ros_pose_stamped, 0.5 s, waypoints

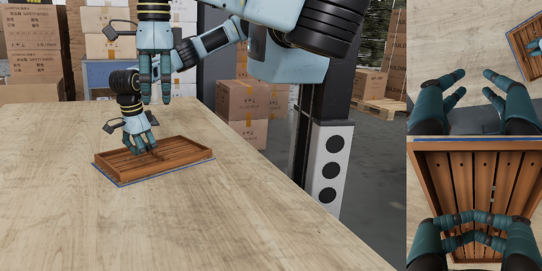R 449 57 38, -14 -10 -99, 54 -84 0, 0, tips 19 -5 109, 19 4 109, -19 5 109, -19 -5 108. L 393 338 276, 0 0 -100, 0 -100 0, 29, tips 19 22 130, 19 -23 131, -19 -23 131, -19 23 131. Base. Camera 371 980 411, -10 -94 -32, -99 10 2
right_pose: {position: {x: 0.4493, y: 0.0567, z: 0.0377}, orientation: {x: 0.956, y: 0.281, z: -0.082, w: 0.026}}
right_gripper: {position: 0.0000}
right_thumb: {thumb_x: 0.0186, thumb_y: -0.0049, thumb_z: 0.1086}
right_index: {index_x: 0.0186, index_y: 0.0045, index_z: 0.1087}
right_middle: {middle_x: -0.0186, middle_y: 0.0050, middle_z: 0.1087}
right_ring: {ring_x: -0.0186, ring_y: -0.0048, ring_z: 0.1085}
left_pose: {position: {x: 0.3928, y: 0.3383, z: 0.2759}, orientation: {x: 1.000, y: 0.000, z: -0.002, w: 0.001}}
left_gripper: {position: 0.0293}
left_thumb: {thumb_x: 0.0186, thumb_y: 0.0224, thumb_z: 0.1304}
left_index: {index_x: 0.0186, index_y: -0.0231, index_z: 0.1309}
left_middle: {middle_x: -0.0186, middle_y: -0.0226, middle_z: 0.1308}
left_ring: {ring_x: -0.0186, ring_y: 0.0230, ring_z: 0.1307}
base: {forward: 0.0000, left: 0.0000, turn_left: 0.000}

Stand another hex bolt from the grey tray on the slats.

right_pose: {position: {x: 0.4484, y: 0.0576, z: 0.0209}, orientation: {x: 0.955, y: 0.285, z: -0.083, w: 0.028}}
right_thumb: {thumb_x: 0.0186, thumb_y: 0.0040, thumb_z: 0.1015}
right_index: {index_x: 0.0186, index_y: -0.0083, index_z: 0.0965}
right_middle: {middle_x: -0.0186, middle_y: -0.0090, middle_z: 0.0967}
right_ring: {ring_x: -0.0186, ring_y: 0.0090, ring_z: 0.0965}
left_pose: {position: {x: 0.3935, y: 0.3379, z: 0.2758}, orientation: {x: 1.000, y: 0.000, z: -0.002, w: 0.000}}
left_gripper: {position: 0.0284}
left_thumb: {thumb_x: 0.0186, thumb_y: 0.0231, thumb_z: 0.1305}
left_index: {index_x: 0.0186, index_y: -0.0224, index_z: 0.1309}
left_middle: {middle_x: -0.0186, middle_y: -0.0222, middle_z: 0.1307}
left_ring: {ring_x: -0.0186, ring_y: 0.0216, ring_z: 0.1305}
base: {forward: 0.0002, left: 0.0002, turn_left: 0.001}
